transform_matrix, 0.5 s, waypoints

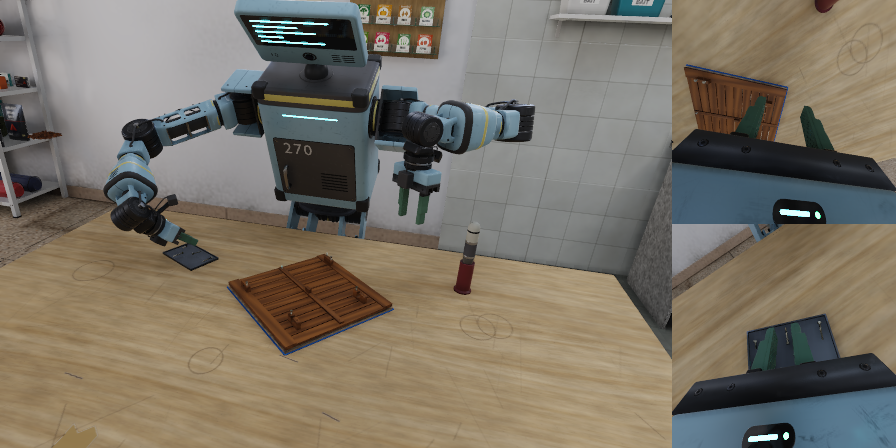R 370 -298 56, -70 34 -63, 44 90 0, 21. L 401 339 244, 1 0 -100, 65 76 0, 50. Base. Camera 1386 384 646, -89 -21 -41, -25 97 4
right matrix: -0.567 0.437 -0.698 0.370 0.277 0.899 0.339 -0.298 0.776 -0.001 -0.631 0.056; gripper: 0.021
left matrix: -0.761 0.649 0.008 0.401 0.649 0.761 -0.002 0.339 -0.007 0.003 -1.000 0.244; gripper: 0.050
base: 0.000 0.000 0.000

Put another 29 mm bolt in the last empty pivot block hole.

right matrix: -0.567 0.438 -0.698 0.369 0.277 0.899 0.339 -0.298 0.776 -0.001 -0.631 0.022; gripper: 0.012
